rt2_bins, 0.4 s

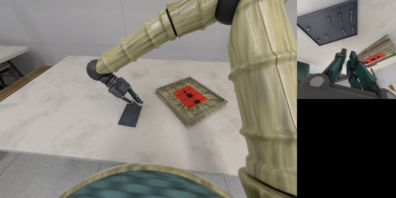R 514 111 854, -1 -65 -76, 80 -46 38, 12. Base. Head 6 44. Camera 131 9 1264, 71 8 -70, 11 -99 0

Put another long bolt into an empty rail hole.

0 103 143 120 133 196 184 227 128 128 128 128 128
